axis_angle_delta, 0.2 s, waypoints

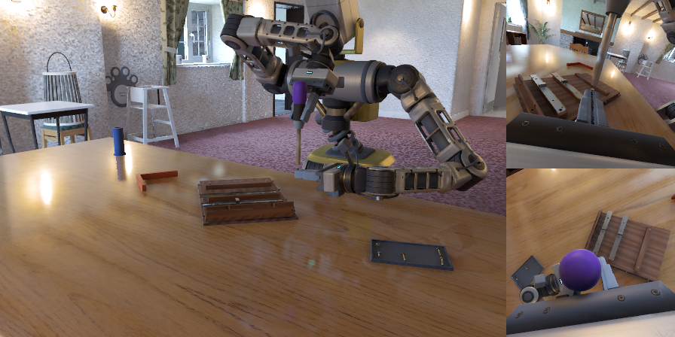R 399 82 1000, 50 -10 -86, -19 -98 0, 29. L 400 91 854, 1 -100 -9, -100 -1 0, 2. Base. Camera 1312 636 1151, -77 -59 -26, -61 79 0

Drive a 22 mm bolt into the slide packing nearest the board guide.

right position: 0.0 0.0 0.1; gripper: 0.0
left position: 0.0 0.1 0.5; gripper: 0.0
